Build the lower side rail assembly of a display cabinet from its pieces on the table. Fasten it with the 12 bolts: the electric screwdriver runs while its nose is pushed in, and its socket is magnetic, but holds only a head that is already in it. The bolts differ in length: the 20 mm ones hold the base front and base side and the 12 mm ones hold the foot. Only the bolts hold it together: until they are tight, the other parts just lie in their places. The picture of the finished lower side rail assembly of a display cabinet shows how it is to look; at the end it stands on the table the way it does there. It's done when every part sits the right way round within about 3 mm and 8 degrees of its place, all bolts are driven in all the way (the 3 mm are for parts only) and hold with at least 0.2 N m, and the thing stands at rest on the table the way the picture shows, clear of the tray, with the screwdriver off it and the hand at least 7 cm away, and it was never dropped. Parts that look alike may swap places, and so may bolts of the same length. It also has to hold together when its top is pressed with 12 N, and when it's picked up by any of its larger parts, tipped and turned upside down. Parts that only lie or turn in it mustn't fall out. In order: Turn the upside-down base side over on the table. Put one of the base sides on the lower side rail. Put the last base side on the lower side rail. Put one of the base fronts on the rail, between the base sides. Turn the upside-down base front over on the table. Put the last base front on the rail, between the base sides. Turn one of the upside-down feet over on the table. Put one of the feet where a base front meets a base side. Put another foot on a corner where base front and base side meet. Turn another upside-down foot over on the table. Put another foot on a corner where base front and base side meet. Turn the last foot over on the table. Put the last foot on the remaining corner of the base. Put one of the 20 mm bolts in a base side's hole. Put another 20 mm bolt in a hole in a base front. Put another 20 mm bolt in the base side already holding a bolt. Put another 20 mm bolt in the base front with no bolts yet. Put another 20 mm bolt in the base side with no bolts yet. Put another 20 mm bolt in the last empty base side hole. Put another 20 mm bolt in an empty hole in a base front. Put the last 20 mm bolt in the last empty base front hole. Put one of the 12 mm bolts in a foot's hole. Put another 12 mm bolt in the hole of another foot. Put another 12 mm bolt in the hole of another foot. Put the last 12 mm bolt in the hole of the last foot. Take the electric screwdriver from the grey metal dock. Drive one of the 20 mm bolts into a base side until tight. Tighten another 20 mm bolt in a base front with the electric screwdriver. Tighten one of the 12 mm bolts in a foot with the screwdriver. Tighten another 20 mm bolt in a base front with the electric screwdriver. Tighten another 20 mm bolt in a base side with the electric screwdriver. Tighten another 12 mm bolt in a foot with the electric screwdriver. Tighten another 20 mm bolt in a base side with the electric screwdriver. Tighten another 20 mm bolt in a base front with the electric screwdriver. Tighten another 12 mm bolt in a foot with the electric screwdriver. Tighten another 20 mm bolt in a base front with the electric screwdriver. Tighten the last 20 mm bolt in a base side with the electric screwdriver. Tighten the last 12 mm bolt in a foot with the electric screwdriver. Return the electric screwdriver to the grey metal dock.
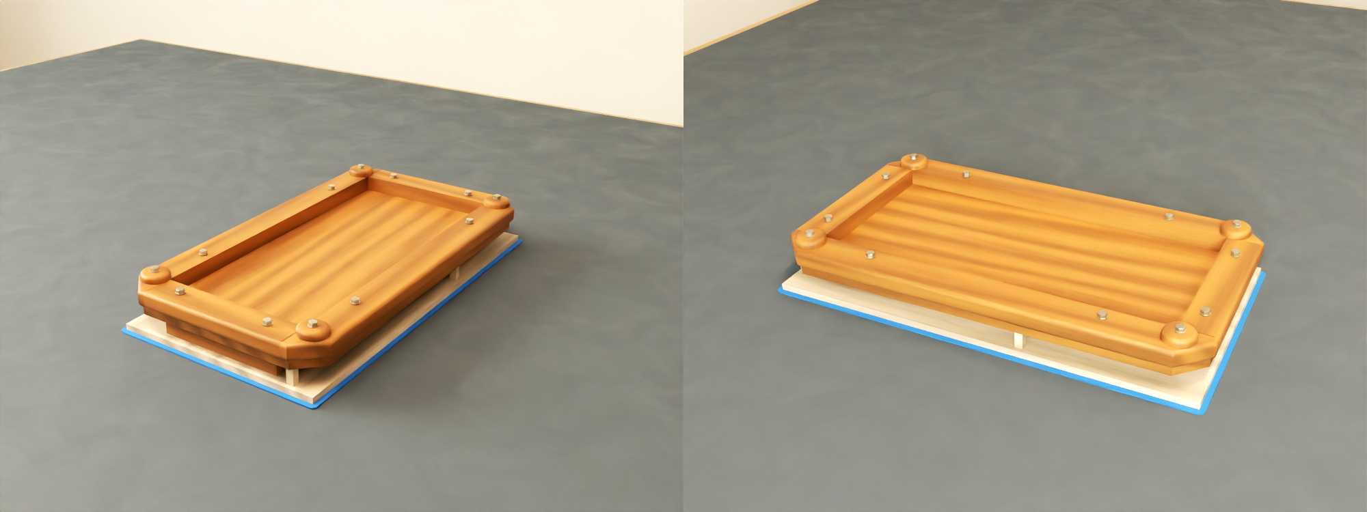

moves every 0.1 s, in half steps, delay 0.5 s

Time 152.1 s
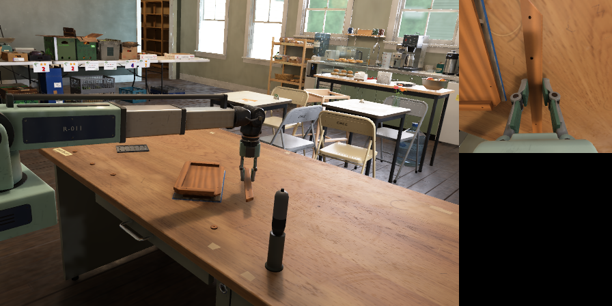C518 R524629582500600500600500502024e503571566

R462520539
R478522521
R490518507
hold
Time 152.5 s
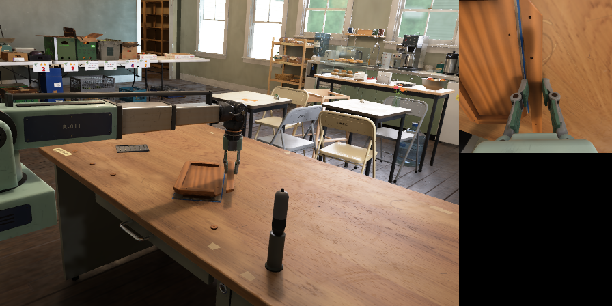C518 R509629597500600500600500500024e490571579

R500504500
hold
hold
hold
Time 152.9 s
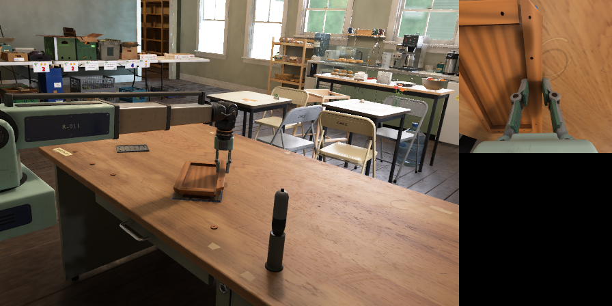C518 R504632602500600500600500499024e486574583

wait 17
R498502499
R496504499
R493506500
R493508500
R494510501
R497510500
R497508500
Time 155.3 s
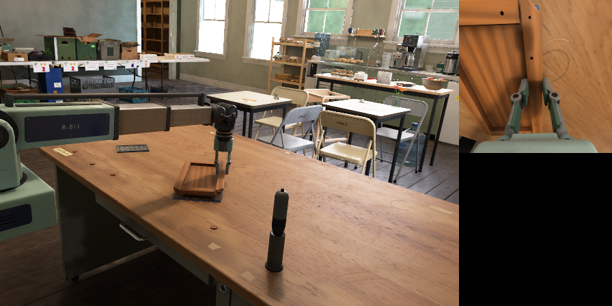C518 R504633602500600500600500499024e486574583

R500506500
hold
R500502500500500500500
hold
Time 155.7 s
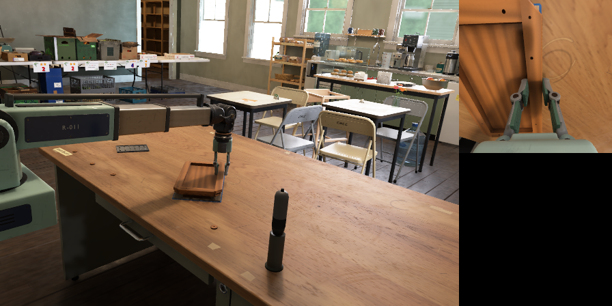C518 R503634602500600500600500499024e485576583

hold
hold
hold
hold
hold
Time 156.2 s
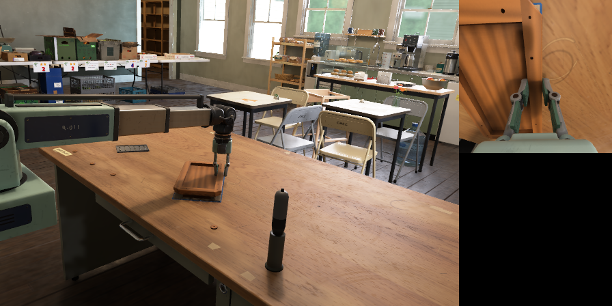C518 R503635602500600500600500499024e485576583

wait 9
R500502500500500500515
R500502500500500500511
hold
hold
hold
R500498500
R500492500
R500482500
R500474500
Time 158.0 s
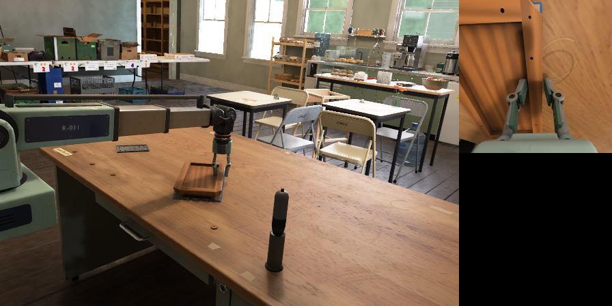C518 R503635602500600500600500499035e485576583

R499472502
R499474502
hold
R500492500
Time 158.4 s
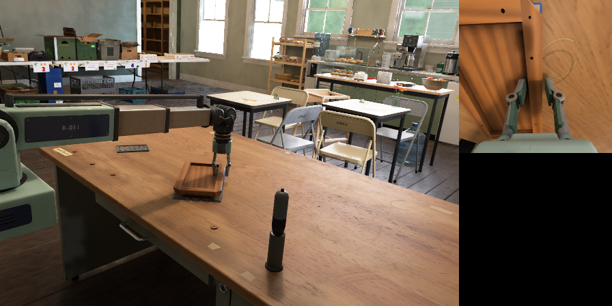C518 R503634602500600500600500499036e485576583

hold
hold
hold
hold
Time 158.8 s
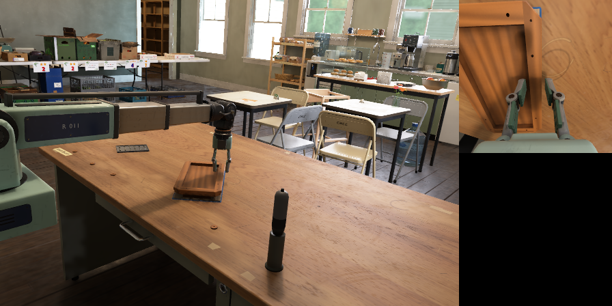C518 R503630602500600500600500499035e485572583

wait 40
R500498500
R500494500
R488486504500500500496
R469478512500498500500
R441474524500494500500
R412476538500492500500
R391480548500490500500
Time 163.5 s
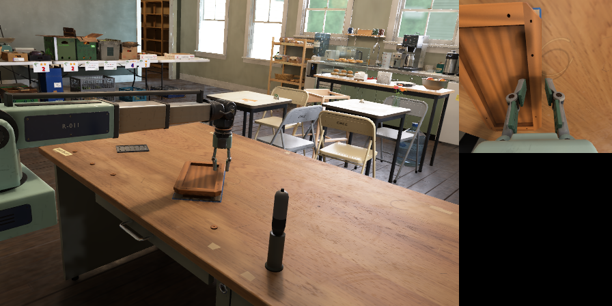C518 R503630602500600500600500499036e485571583

R378484551500488500500
R374486550500488500500
R371488548499488502500
R371488548499488502500
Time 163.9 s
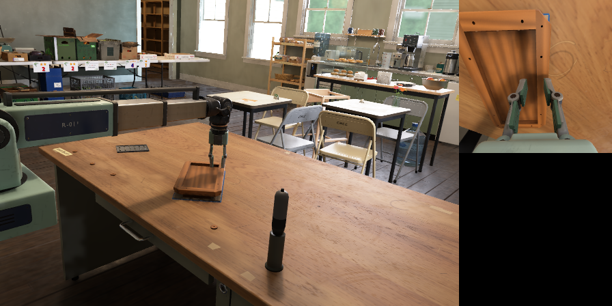C518 R493626606500600500600500502031e478568586

R368490549500490500500
R368492549502490501500
R368498549502488501500
R369502550502488501500
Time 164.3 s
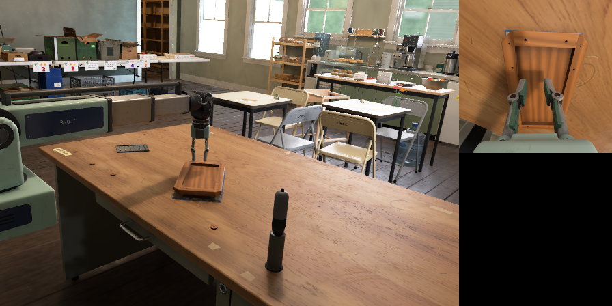C518 R475624613500600500600500507031e460566592

R371506548500488500500
R371510548500488500500
R371512548499488502500
R371516548499488502500
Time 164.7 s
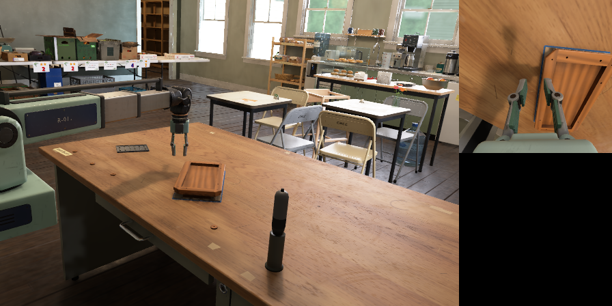C518 R454622621500600500599500513032e442565598

R372518546499488502500
R370518545502488501500
R369516547502488501500
R367512550502488501500
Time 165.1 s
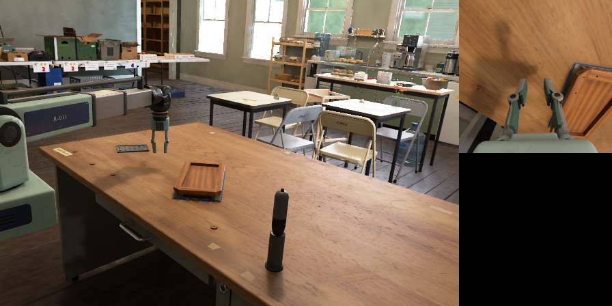C518 R433624629500600500598500520032e424566605

R367510553500490500500
R369508554500490500500
R373510552500488500500
R374512550499488502500
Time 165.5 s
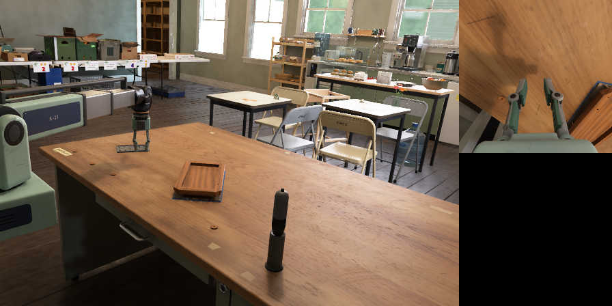C518 R413626636500600500596500527032e406568611

R374514550500488503500
R371516551500488503500
R370514553502488501500
R370514553500488500500
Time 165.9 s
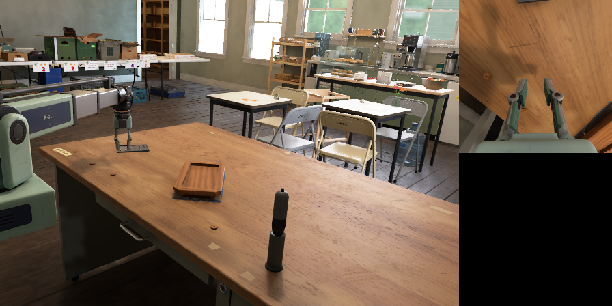C518 R391628645500600500595500532031e387570619

R370512553500488500500
R371514551500488500500
R371514551500488500500
R382516546500490500500
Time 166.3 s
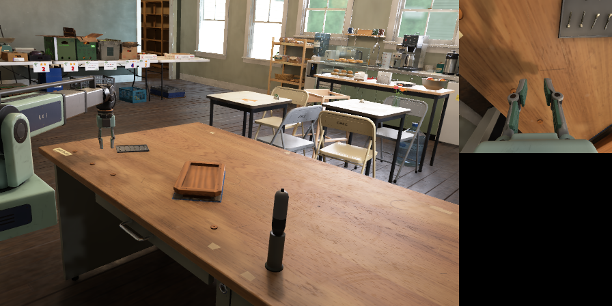C518 R371630653500600500592500539032e370572627

R399520539500492500500
R424524527502494501500
R454526517
R476520510
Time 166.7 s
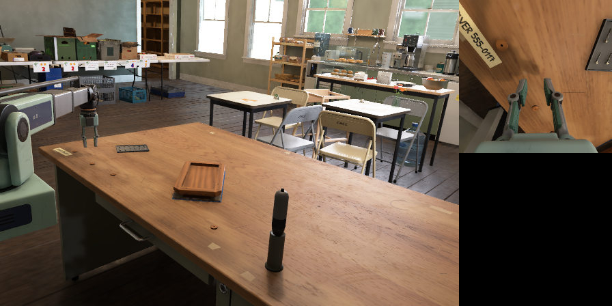C518 R350632661500600500589500545032e351574636

R492512504
hold
R500502500
hold
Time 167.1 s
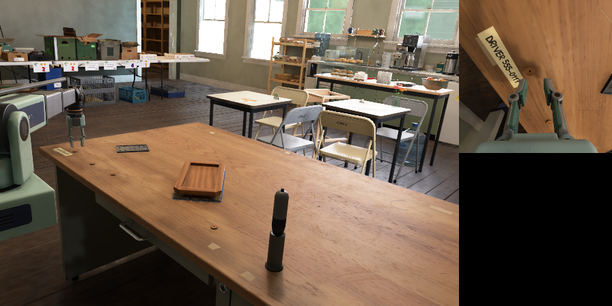C518 R336636667500600500588500548032e339577641

hold
hold
hold
hold
hold
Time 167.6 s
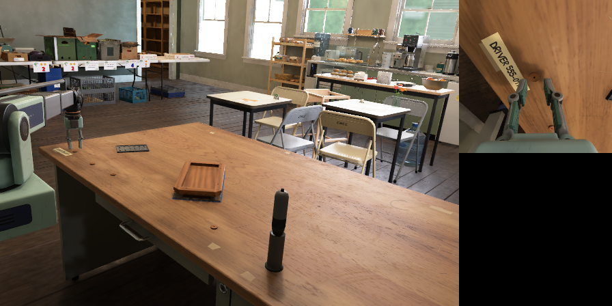C518 R335637667500600500588500548032e338578641

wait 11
R500500500502500501500
R499500502508500506500
R499498502521500512500
R498498499533498519500
R498494499546498525500
R498492499554500528500
R498492499559500532500
R498496499561500531500
R500500500563500532500
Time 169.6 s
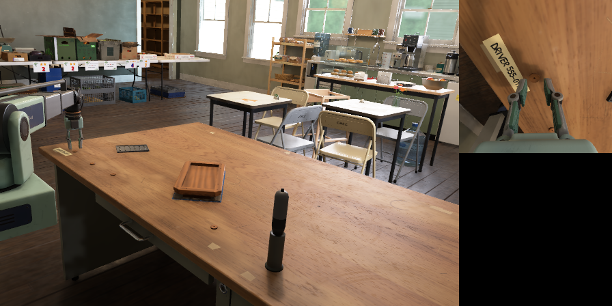C518 R335637668496600506588500548032e341578637

R498504499563500532500
R500506497562500534500
R502508497559500532500
R504506498549502525500
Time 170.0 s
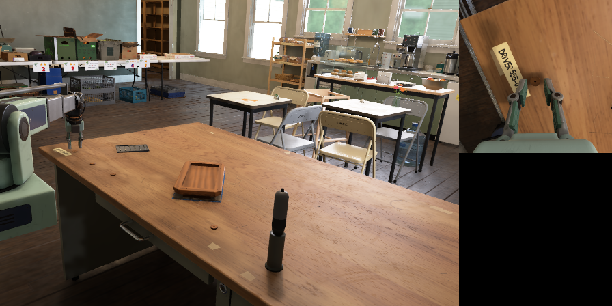C518 R334636667479590538587500549032e349582620

R506504499536502518500
R503502500522502511500
R503502500
hold
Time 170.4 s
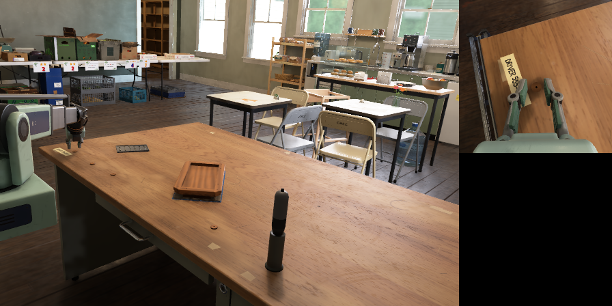C518 R334637667464568564587499550032e356594605

R500500500502500501500
hold
hold
hold
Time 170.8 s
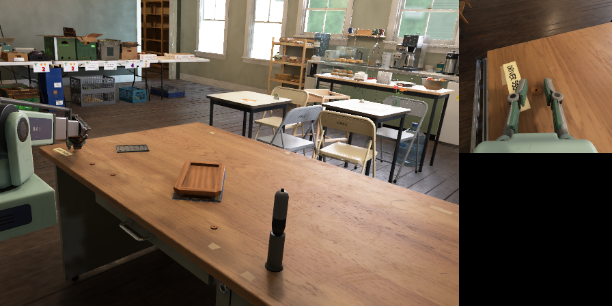C518 R335638667460554574587499549032e358601599

hold
hold
hold
hold
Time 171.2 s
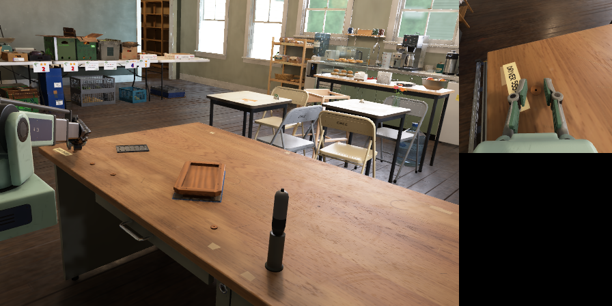C518 R335638667460553575587499548032e358601599

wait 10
R500502500
R500504500
R500508500
R500514500
R502518501
R502518501
R500514500
hold
R500504500500500500488
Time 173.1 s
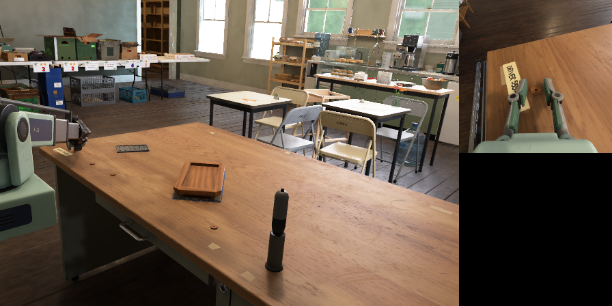C518 R335639667459553575587499548032e358602599

hold
hold
R500502500
hold
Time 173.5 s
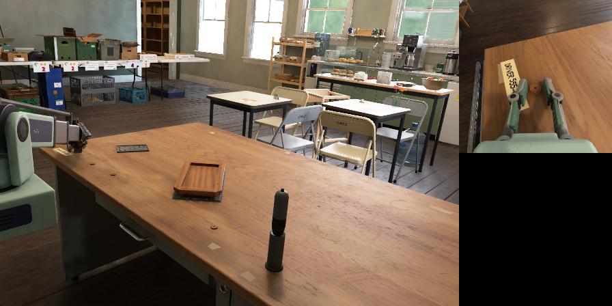C518 R335641667460553575587499548032e359604599

hold
hold
hold
hold
hold
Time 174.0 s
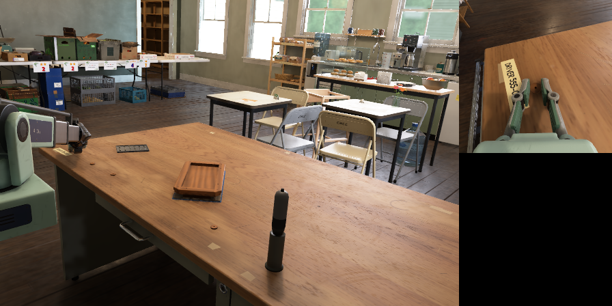C518 R335641667459553575587499548021e359604599

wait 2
R500502500498500499500
R500500500495500497500
R500498500487500494500
R500496500475500487500
R499492502462500481500
R499488502452500474500
R500486503443500470500
R502486504440502467500
R502488504437502465500
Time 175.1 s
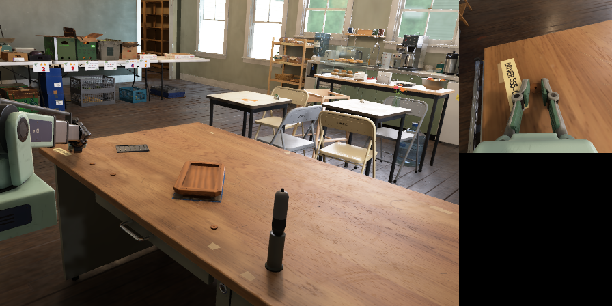C518 R335641667461558571587499549022e358602601

R502494504437502465500
R500496503437500465500
R499500502437500465500
R499502502435500467500
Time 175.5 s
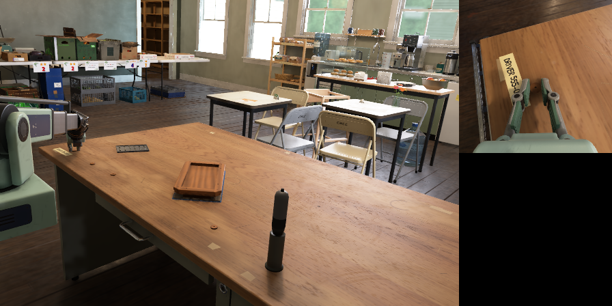C518 R334640667469578555587500550021e352589612

R499502502437500468500
R499502502439500469500
R499502502443500470500
R499504502450500474500
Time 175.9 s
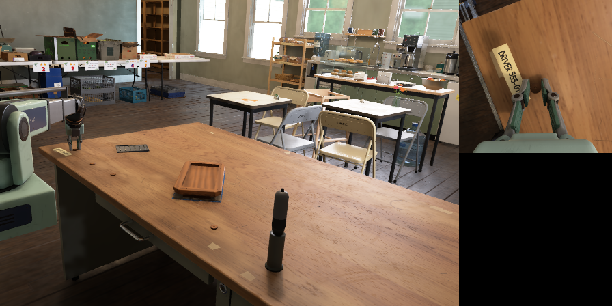C518 R334639668486596525587500549021e344581630

R496508502464500482500
R495510504476498488500
R497508505
R497506508496500499500
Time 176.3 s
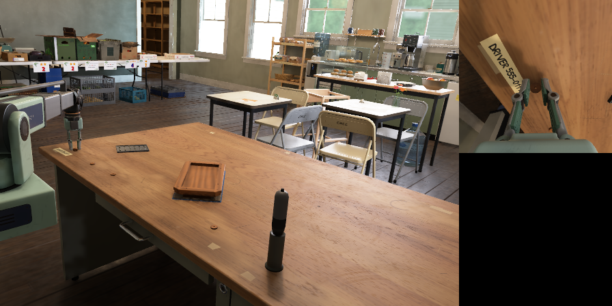C518 R334639668506599488588500548021e334580649

R496506509503500502500
R496504509508500506500
R495504511513500506500
R494502513516500509500
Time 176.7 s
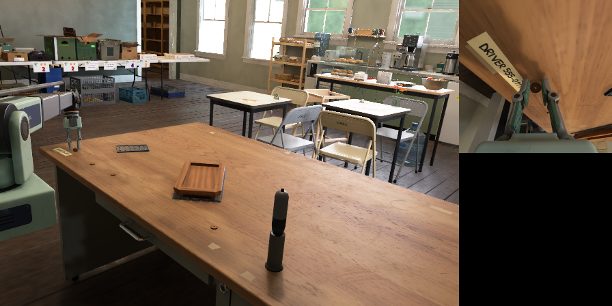C518 R334640668515595472588501548021e329584659

R495504514517500510500
R494504513522500511500
R495504511525500513497
R493504510527500514500
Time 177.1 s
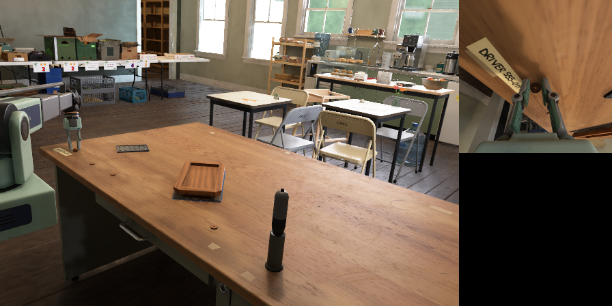C518 R333641670513596474587501549022e330584659

R494504508527500514500
R495504507524500512500
R497504505516500509500
R498502503511500505500
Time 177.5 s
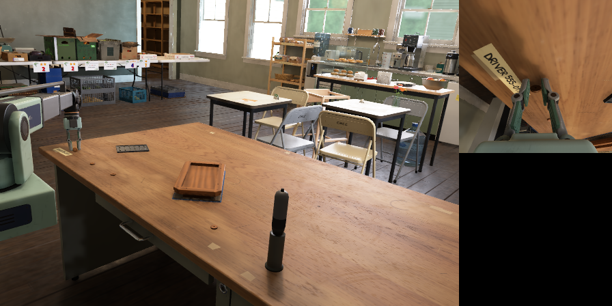C518 R333641671509598483587501549022e332583655

R499502502505500503500
hold
hold
hold
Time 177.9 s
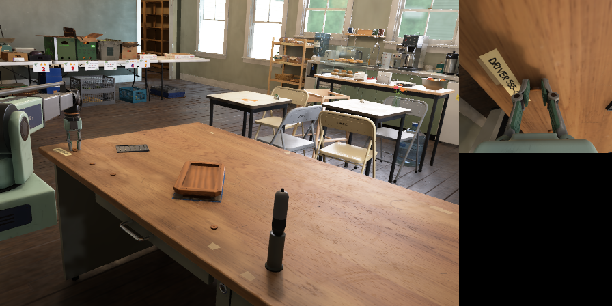C518 R332642673501600498587500549021e335582649

hold
hold
hold
R500502500500500500511
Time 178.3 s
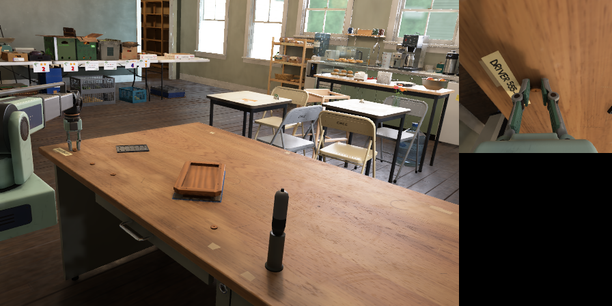C518 R332642673500600500587500549021e335582648

hold
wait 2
R500498500
hold
R501492498
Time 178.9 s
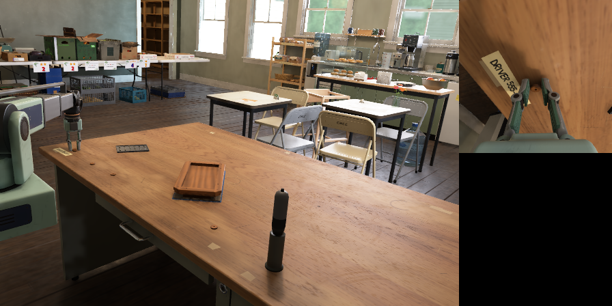C518 R332642673500600500587500549031e335582648

R501486496
R503480492
R504480491
R503484492
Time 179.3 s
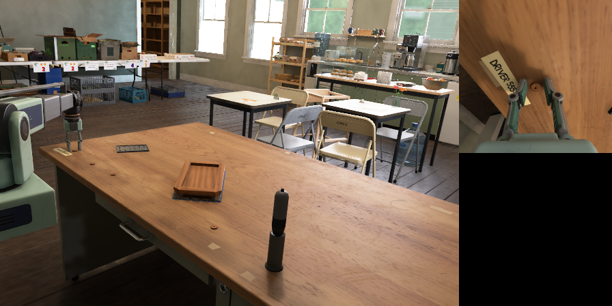C518 R332642673500600500587500549032e335582648

R502490494
hold
hold
hold
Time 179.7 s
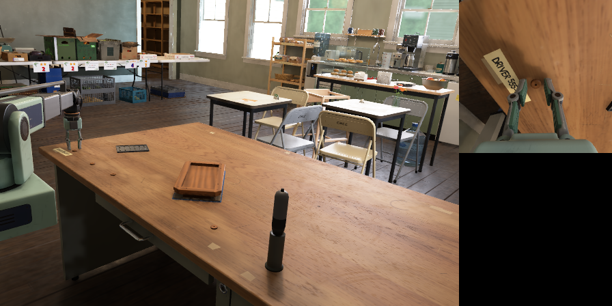C518 R332639672500600500587500549032e336580647

hold
hold
hold
hold
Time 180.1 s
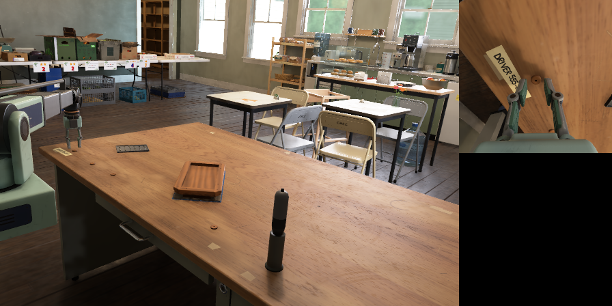C518 R332638671500600500587500549032e336579646

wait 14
R502502501
R502506501
R502512501
R502518501
R502520501
R502520501
R500514500
R500510500
hold
R500502500500500500485
